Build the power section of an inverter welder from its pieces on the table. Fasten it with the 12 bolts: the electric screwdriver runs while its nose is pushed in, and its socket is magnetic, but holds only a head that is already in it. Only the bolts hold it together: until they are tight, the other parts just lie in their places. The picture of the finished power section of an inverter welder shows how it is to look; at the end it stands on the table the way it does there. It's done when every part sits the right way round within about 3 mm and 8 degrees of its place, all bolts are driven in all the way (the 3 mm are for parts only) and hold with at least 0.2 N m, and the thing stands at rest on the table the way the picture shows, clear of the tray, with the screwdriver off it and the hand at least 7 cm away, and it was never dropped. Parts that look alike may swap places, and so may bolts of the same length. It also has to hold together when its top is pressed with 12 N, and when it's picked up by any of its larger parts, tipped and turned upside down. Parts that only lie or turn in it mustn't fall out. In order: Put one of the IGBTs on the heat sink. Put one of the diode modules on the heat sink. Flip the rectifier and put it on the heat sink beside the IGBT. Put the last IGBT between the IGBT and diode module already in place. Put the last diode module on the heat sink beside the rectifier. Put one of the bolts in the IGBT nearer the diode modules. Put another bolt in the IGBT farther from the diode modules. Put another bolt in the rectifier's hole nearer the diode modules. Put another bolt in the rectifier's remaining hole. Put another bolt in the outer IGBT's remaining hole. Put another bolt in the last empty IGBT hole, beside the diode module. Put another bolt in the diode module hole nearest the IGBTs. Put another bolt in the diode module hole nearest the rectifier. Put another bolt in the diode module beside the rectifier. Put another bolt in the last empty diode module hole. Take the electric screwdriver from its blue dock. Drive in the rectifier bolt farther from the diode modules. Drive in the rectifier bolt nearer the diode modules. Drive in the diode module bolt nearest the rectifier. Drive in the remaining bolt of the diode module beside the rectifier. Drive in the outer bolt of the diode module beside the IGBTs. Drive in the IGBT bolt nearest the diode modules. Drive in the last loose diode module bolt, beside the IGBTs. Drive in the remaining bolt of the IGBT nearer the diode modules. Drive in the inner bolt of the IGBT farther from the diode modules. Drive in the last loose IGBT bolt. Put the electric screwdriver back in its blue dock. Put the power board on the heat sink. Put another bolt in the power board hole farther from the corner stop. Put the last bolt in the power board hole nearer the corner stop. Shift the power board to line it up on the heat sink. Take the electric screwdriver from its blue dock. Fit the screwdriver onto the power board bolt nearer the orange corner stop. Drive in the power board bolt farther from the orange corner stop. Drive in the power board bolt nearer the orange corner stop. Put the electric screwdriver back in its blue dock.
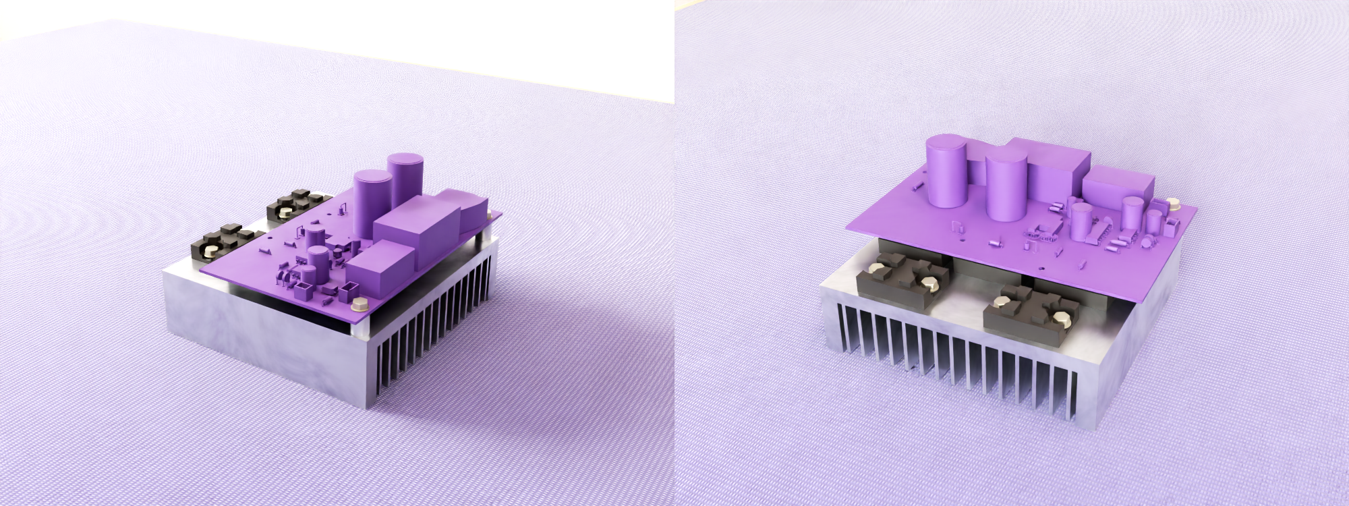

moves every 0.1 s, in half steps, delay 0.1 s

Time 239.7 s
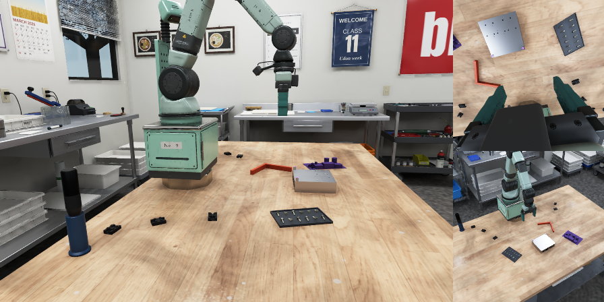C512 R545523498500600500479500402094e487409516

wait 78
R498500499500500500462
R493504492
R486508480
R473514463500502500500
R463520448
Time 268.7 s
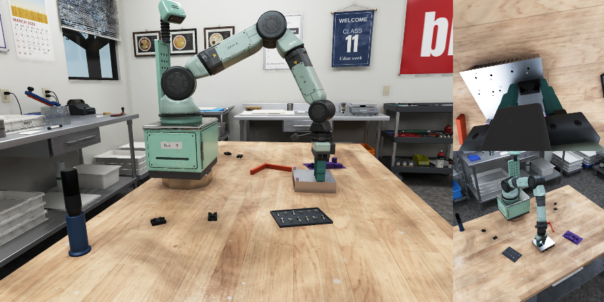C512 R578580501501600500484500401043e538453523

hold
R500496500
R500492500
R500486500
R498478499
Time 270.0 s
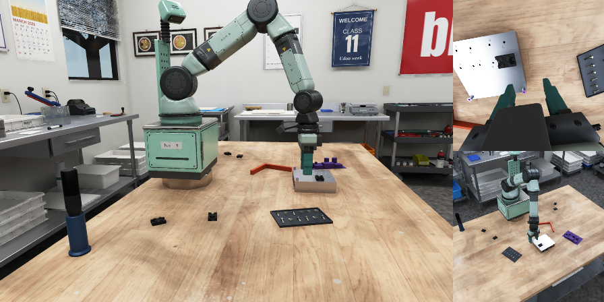C512 R564571493501600500487500401056e530441515

R406496446500494500500
R409498445501494503500
R408500442501494503500
R405502440500494500500
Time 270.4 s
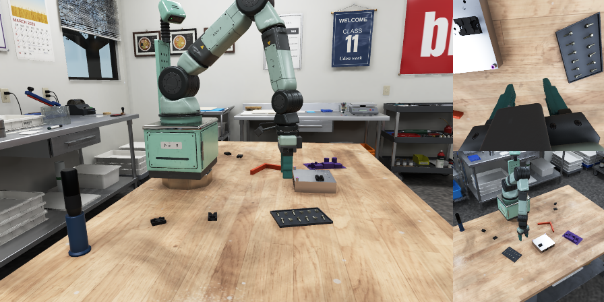C512 R545570482501600500491500400056e522435500

R407502444500494500500
R409502445
R408504442499496502500
R408506442500494500500
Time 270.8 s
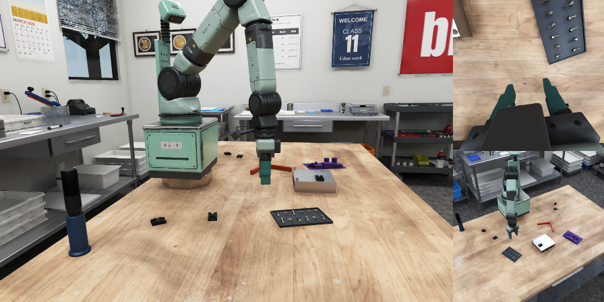C512 R524571469500600500495500400056e511433484

R407508444500494500500
R405510448500494500500
R411512453499494502500
R419516456
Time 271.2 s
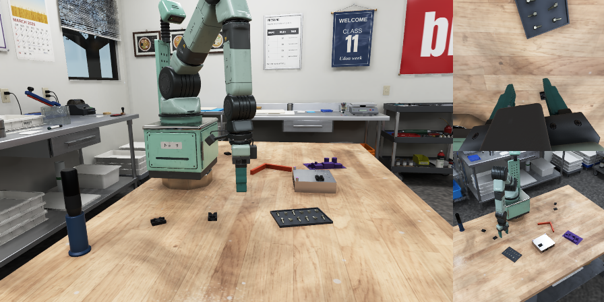C512 R505572457500600500500500400056e497433470

R435522465500496500500
R455524474
R472522484
R488518493
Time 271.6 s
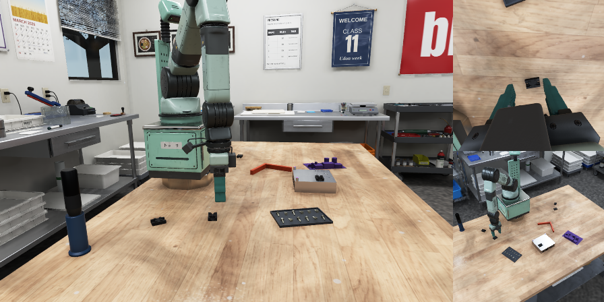C512 R492576450500600500503500400056e486437460

R498512496
hold
hold
hold
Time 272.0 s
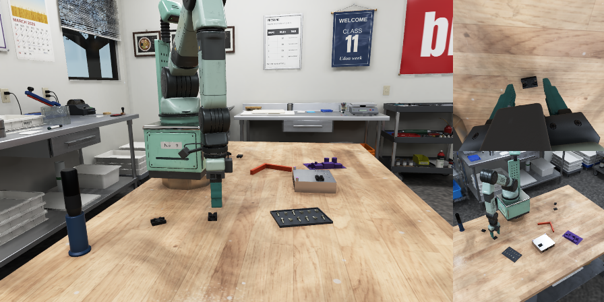C512 R490579449500600500502500400056e486439458

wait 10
R497504501
R493510500
R488518500
R485528498
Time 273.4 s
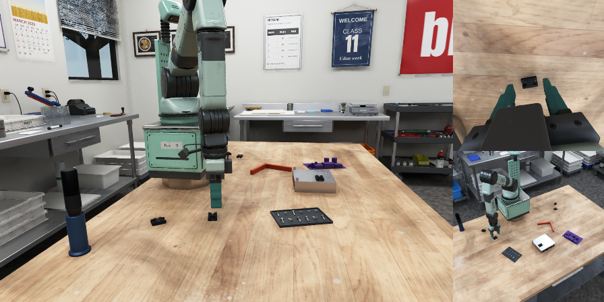C512 R490580449500600500502500400056e486440457

R487534499
R489534498
R496528500
R498522499
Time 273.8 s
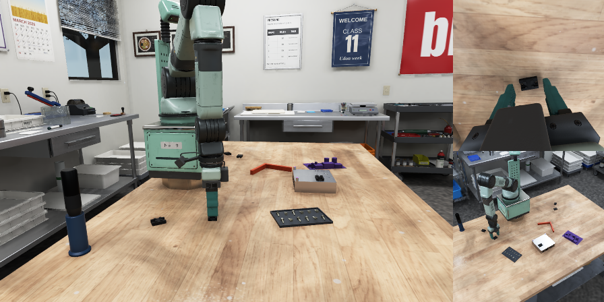C512 R487586449500600500502500400056e485446452

R500516500
R500510500
R499506502
hold
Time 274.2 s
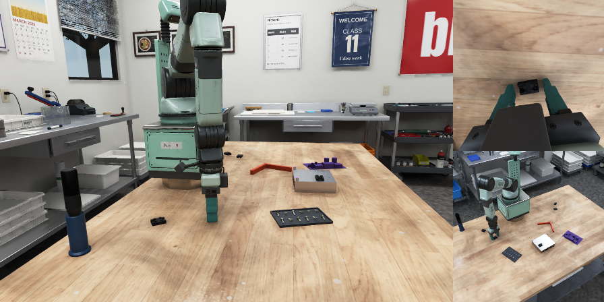C512 R487589448500600500502500400056e485449450

hold
R500500500500500500460
R500500500500500500460
R500500500500500500460
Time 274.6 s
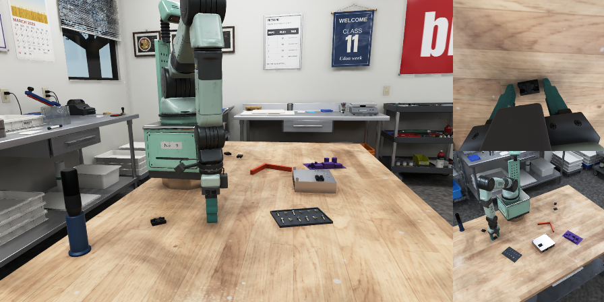C512 R487590449500600500502500400056e485449450

R500500500500500500461
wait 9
R500498500
R500496500
R500490500
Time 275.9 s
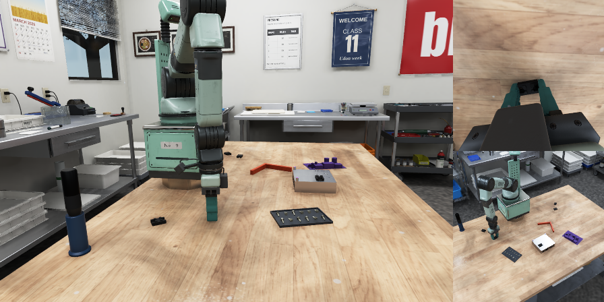C512 R487590449500600500502500400038e485449450

R502482501
R508476502
R520472509
R538472518500502500500
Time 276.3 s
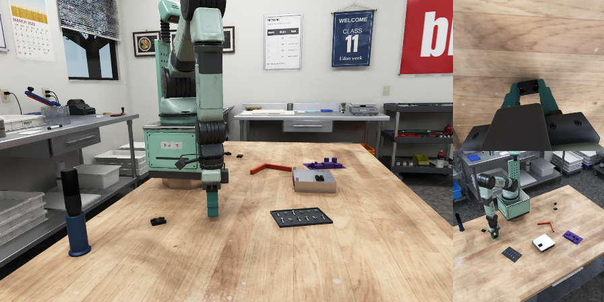C512 R487586449500600500502500400038e485446452

R562472533502504501500
R579476543
R589482554500504500500
R590486559500504500500
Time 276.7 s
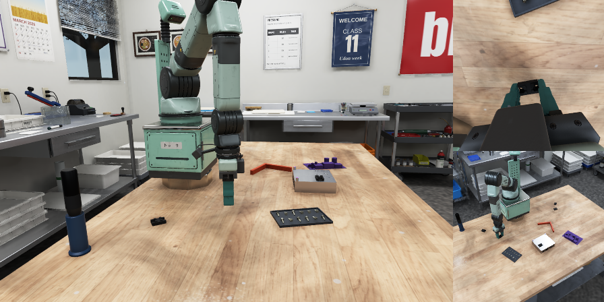C512 R498581455500600500501500400038e494441461

R586488563500504500500
R585486568500504500500
R581484572500506500500
R577482575
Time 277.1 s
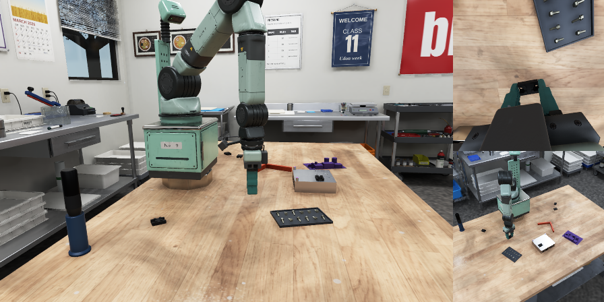C512 R518578470500600500497500400038e510438475

R578484577501504498500
R579488578501506498500
R580492574e548502601
R583494571500504500500
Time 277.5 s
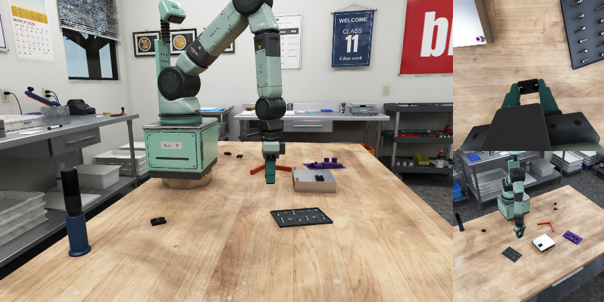C512 R534575486500600500493500400038e520436494

R588494572500504500500
R587494569500506500500
R592494569
R588494567500504500500
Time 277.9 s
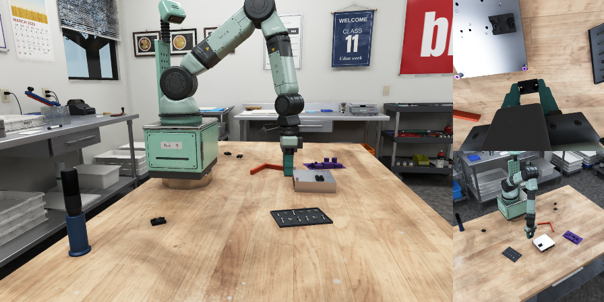C512 R552573500500600500490500401038e528438516

R588496567498504499500
R587498569501506498500
R584502562501506498500
R573506554
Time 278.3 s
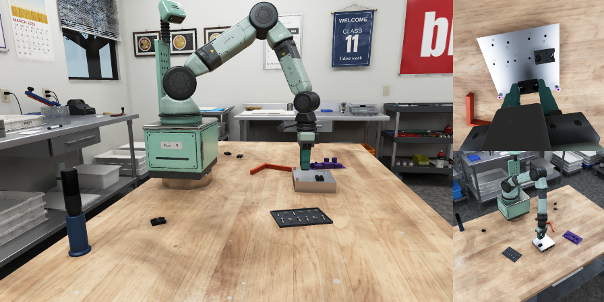C512 R570573514500600500486500401038e532444534

R559510546500502500500
R543512534
R524512518
R509510508
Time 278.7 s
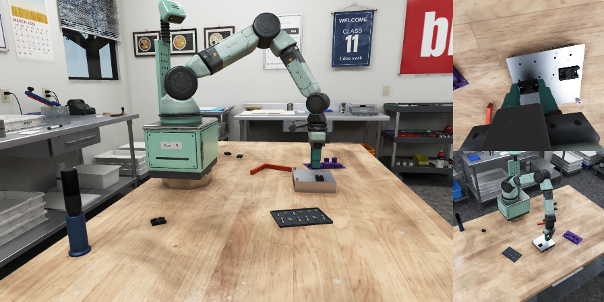C512 R581575523500600500485500401038e535451542

R502506501
hold
R500500500500502500500
R500500500
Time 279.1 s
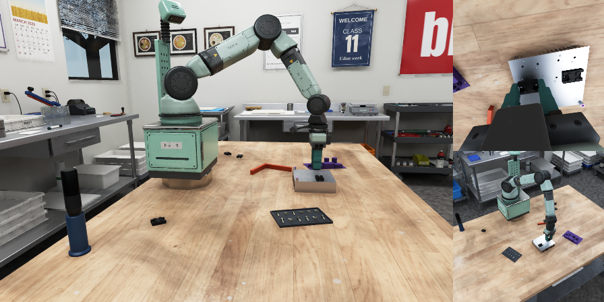C512 R581576523500600500485500401038e536452542

hold
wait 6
R500502500
R500508500
R500512500
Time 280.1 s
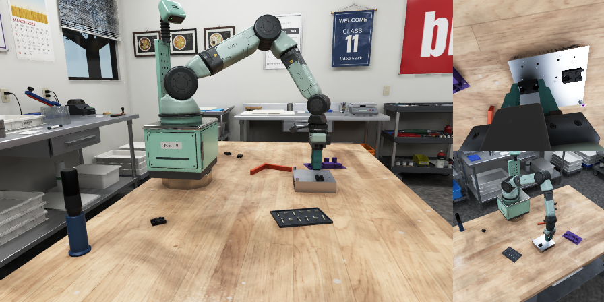C512 R581576523500600500484500401038e536452542

R502512501
R502510501
R502508501
R500506500
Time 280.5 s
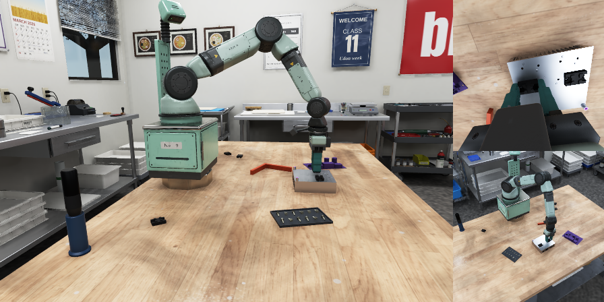C512 R582578523500600500484500401038e537454542

R500506500
R500506500
R500506500
R500508500
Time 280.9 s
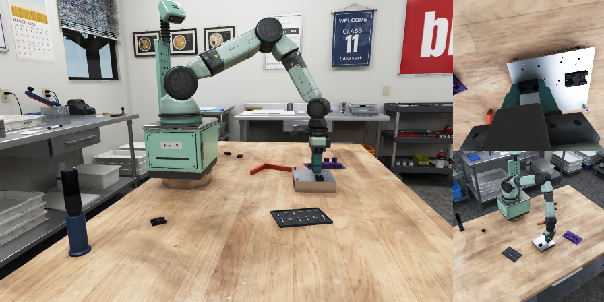C512 R582579523500600500484500401038e537455542

R500500500
hold
hold
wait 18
R500500500500500500515
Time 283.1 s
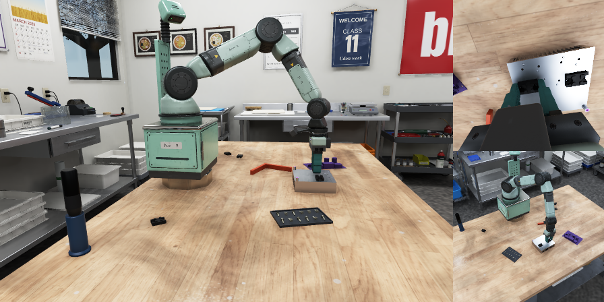C512 R582579523500600500484500401038e537455542

R500500500500500500505
hold
hold
hold
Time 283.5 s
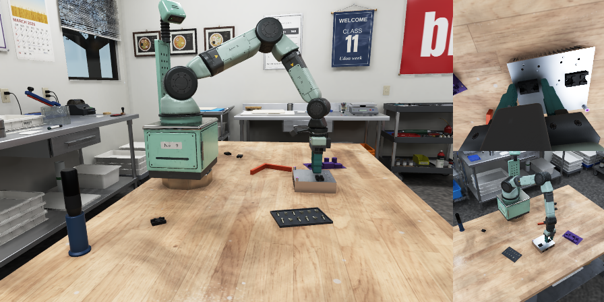C512 R582579523500600500484500401043e537455542

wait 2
R500498500
R500492500
R500484500
R499478502
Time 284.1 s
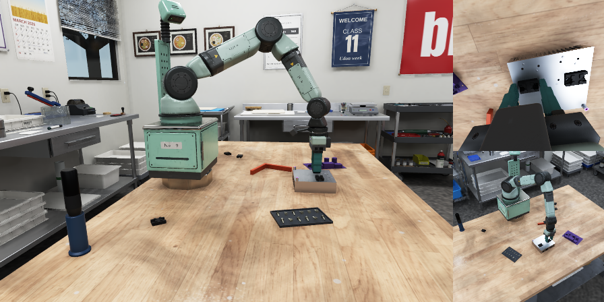C512 R582578523500600500484500401043e537454542

R495474509500496500500
R490472522500492500500
R479474541500484500500
R467482557500478500500
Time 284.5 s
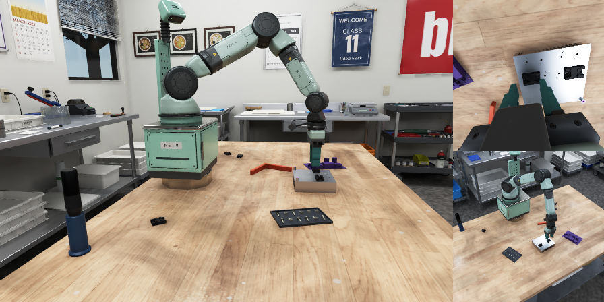C512 R580573526500600500488500401043e534450543

R452488574500472500500
R445494584500468500500
R442494592500464500500
R442494592499464502500
